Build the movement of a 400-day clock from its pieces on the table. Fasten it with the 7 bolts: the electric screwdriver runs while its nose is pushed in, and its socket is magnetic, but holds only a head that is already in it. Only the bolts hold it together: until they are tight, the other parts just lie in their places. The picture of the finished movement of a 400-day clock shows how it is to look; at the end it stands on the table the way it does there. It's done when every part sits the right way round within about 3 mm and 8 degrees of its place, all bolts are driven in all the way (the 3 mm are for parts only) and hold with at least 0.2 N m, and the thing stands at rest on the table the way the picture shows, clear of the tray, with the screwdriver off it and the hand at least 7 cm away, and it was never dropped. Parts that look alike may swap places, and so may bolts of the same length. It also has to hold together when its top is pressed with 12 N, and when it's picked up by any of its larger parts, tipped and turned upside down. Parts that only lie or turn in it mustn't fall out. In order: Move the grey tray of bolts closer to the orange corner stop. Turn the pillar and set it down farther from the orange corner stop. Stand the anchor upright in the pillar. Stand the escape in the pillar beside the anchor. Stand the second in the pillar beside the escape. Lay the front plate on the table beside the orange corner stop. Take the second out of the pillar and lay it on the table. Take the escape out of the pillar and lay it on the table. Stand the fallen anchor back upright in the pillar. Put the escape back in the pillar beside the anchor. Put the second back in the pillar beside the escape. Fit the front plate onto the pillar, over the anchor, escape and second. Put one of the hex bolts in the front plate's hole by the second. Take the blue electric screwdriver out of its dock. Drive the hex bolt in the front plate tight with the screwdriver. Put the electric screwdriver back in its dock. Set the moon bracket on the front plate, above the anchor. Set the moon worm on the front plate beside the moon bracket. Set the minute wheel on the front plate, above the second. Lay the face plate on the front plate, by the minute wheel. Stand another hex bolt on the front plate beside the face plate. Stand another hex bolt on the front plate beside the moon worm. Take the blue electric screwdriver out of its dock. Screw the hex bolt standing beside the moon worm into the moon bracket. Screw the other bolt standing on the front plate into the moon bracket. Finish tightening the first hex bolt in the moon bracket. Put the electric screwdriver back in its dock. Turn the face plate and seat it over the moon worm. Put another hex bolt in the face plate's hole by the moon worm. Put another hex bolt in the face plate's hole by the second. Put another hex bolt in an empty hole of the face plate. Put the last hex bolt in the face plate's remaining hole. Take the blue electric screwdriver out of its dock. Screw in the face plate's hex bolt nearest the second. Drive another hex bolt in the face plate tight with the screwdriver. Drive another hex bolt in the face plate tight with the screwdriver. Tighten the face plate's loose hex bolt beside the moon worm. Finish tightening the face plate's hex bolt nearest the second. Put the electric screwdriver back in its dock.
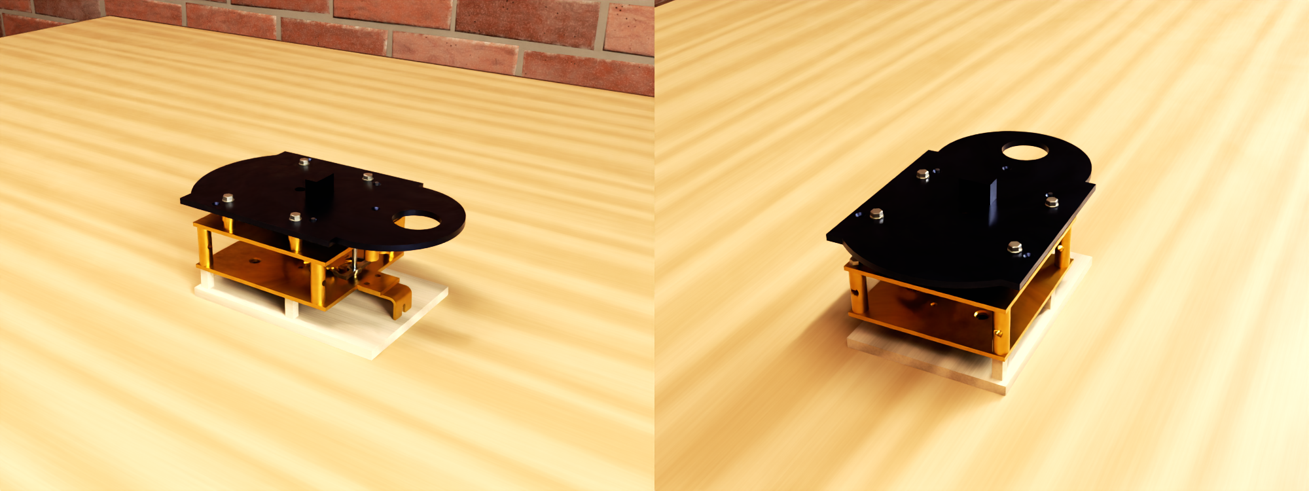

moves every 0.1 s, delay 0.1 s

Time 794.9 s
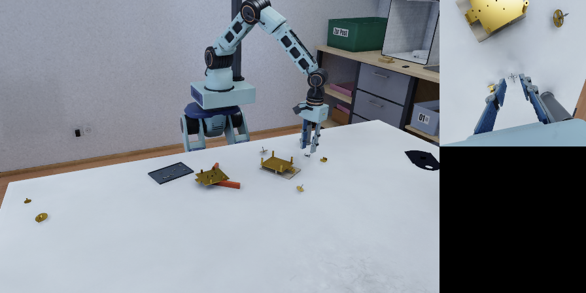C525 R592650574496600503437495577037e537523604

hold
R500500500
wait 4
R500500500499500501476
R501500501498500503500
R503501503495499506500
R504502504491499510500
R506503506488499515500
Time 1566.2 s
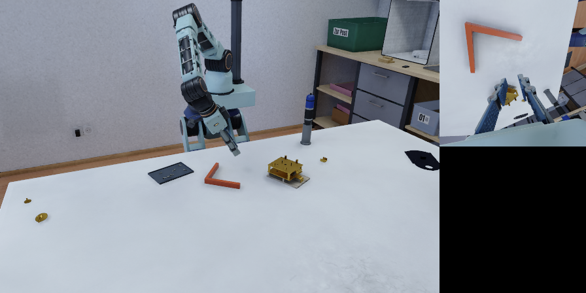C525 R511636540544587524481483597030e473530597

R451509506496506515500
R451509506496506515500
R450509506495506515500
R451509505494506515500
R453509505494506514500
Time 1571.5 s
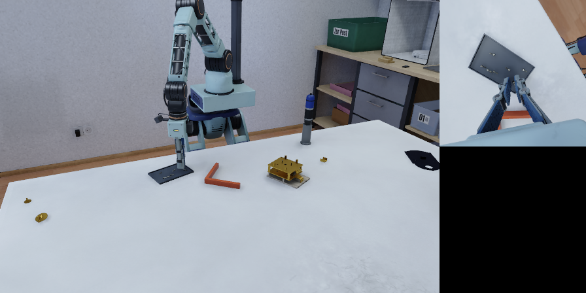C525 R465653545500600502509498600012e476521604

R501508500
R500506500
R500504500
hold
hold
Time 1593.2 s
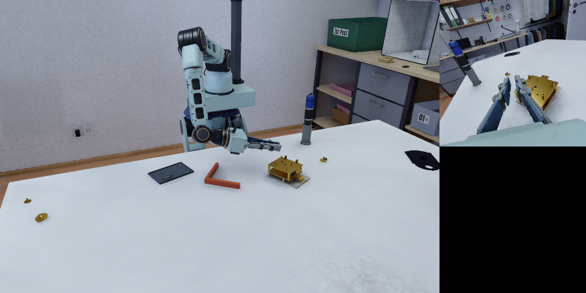C525 R554637546597523509510498401014e478549584

R527465501492500511540
R531462501490500514540
R534461503489500515537
R535464504490500516500
R537465505489500517500
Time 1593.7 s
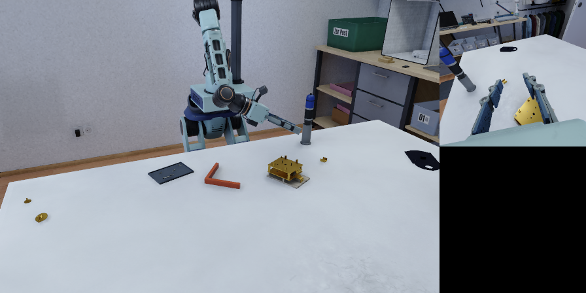C525 R570617547589546503512483402063e492523598

R537466507488499518500
R537468510488499519500
R537469513487498520500
R536472516487498521500
R535474520487497523500
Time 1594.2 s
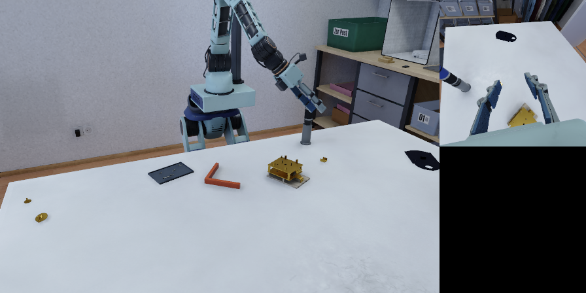C525 R589601552569572492522469408064e510503623

R534478527486497525500
R532481532486497526500
R527486538487497527500
R521490542487496528500
R516496545488496527500
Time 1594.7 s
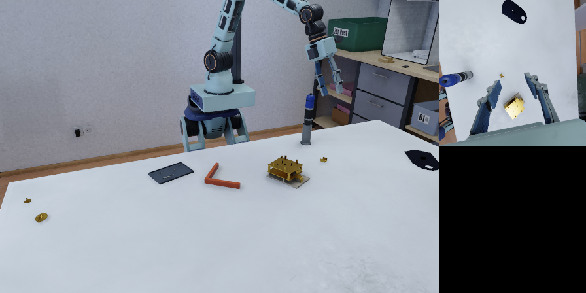C525 R609589571527592473547463420064e525499642

R512500549489497527500
R506506549491497525500
R503510549492497524500
R501514549493497524500
R500518549494498523500
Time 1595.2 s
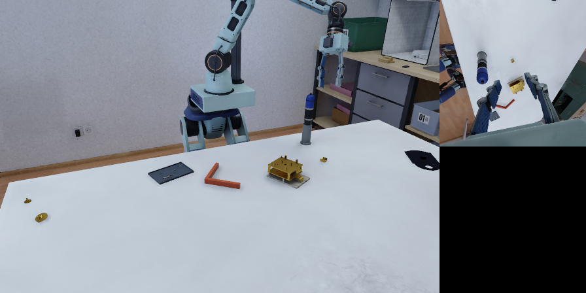C525 R614590595490590457566473429064e541503651

R499522547494498521500
R498525542495498519500
R496528533497499516500
R493529523498499513500
R492524510498500508500
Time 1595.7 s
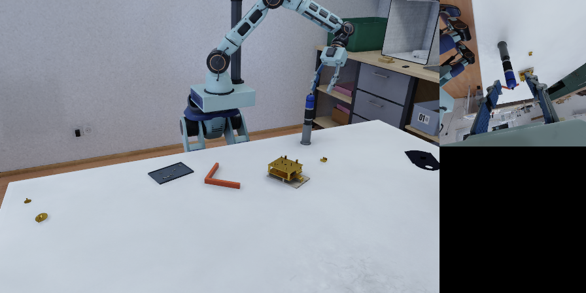C525 R614604620459574447575494434064e560515659

R492520502499500504500
R494514498
R496507497
R498503498
hold
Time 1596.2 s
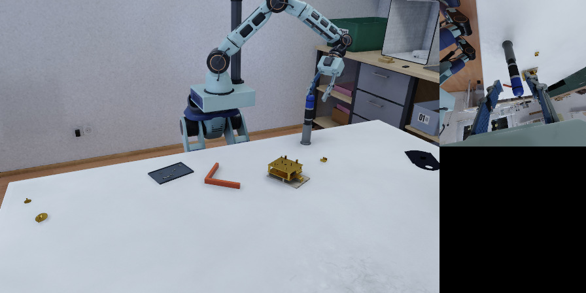C525 R610612620455571445576497435064e565519661

hold
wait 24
R499501499
R498503497
R496506493
R493512488501500500500
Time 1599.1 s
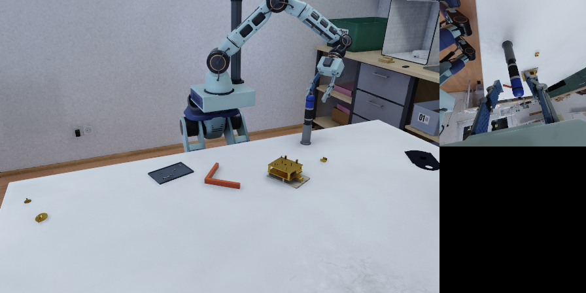C525 R610613620456571446576497435064e565519660

R490516485
R488518485
R488519486
R488519486
R489518487
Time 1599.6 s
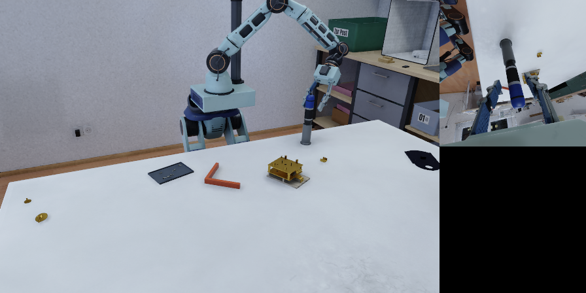C525 R605621612456572446576498435064e565520657

R491515489
R493511492
R496506495
R498503498
hold
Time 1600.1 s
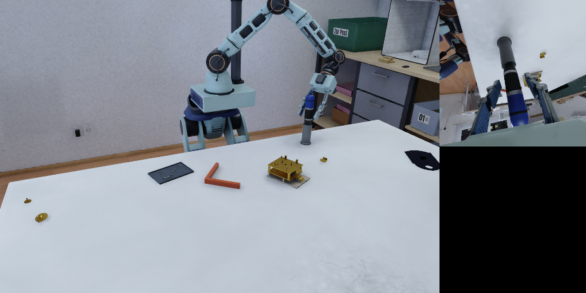C525 R600628607456572446576498435064e566521655

R500501500
hold
R500500500
R500499500500500500460
R500500500500500500460
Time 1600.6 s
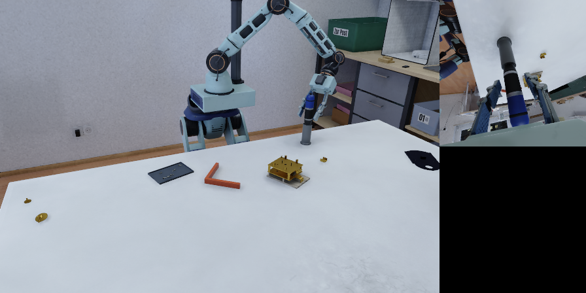C525 R600629607456572446576498435064e566521655

R500500500500500500460
R500500500500500500472
hold
hold
hold
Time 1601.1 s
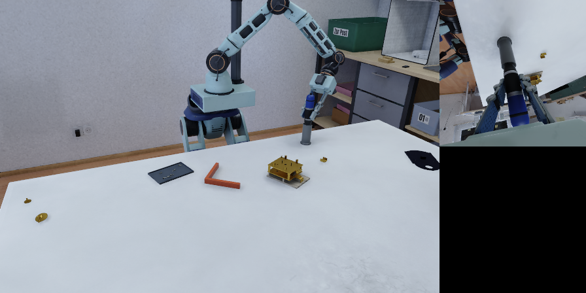C525 R600629607456572446576498435034e566521655

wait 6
R500497500
R500492500
R500482500
R500473500e488489498
R500467500
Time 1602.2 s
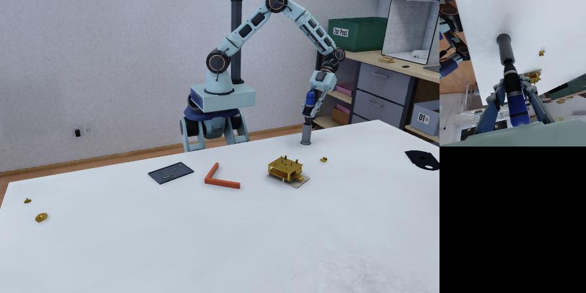C525 R600624607456572446576498435034e564519655

R500462500
R500463501
R500466501
R500475500
R500484500
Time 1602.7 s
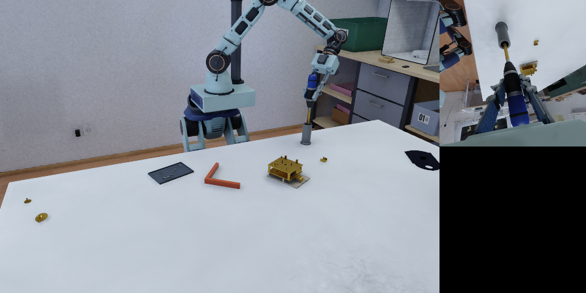C525 R600605607456572446576498435034e556512656

R500492500
hold
hold
R500499500
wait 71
R498496497
